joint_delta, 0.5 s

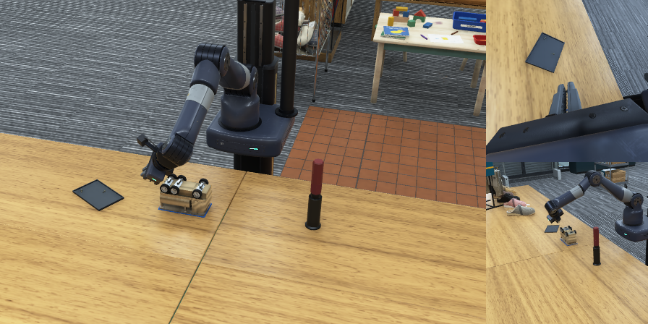R joints 0 63 47 -40 97 84, 592 -144 126, -38 -64 -67, -87 0 49, 6. Torso joints 430. Base. Camera 2003 548 1120, -82 -23 -53, -27 96 1

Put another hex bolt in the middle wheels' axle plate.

R346476645339497913494 B500500500
